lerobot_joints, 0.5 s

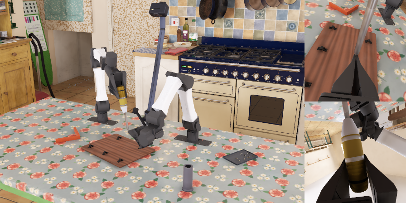R joints 49 -11 104 17 85 3, 331 36 1047, 55 76 -34, -79 60 8, 36. L joints 10 19 115 50 28 86, 339 79 872, -18 -86 -47, -98 20 0, 1. Camera 1764 1012 1600, -83 -47 -32, -49 87 -1
{"right_j1.pos": 48.6, "right_j2.pos": -10.9, "right_j3.pos": 103.9, "right_j4.pos": 16.9, "right_j5.pos": 84.5, "right_j6.pos": 3.1, "right_grip.pos": 48, "left_j1.pos": 9.7, "left_j2.pos": 18.8, "left_j3.pos": 115.2, "left_j4.pos": 49.5, "left_j5.pos": 28.2, "left_j6.pos": 86.0, "left_grip.pos": 2}

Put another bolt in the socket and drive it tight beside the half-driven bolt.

{"right_j1.pos": 48.6, "right_j2.pos": -10.9, "right_j3.pos": 103.9, "right_j4.pos": 16.9, "right_j5.pos": 84.7, "right_j6.pos": 3.1, "right_grip.pos": 35, "left_j1.pos": 9.7, "left_j2.pos": 18.8, "left_j3.pos": 115.2, "left_j4.pos": 49.4, "left_j5.pos": 28.2, "left_j6.pos": 86.4, "left_grip.pos": 0}
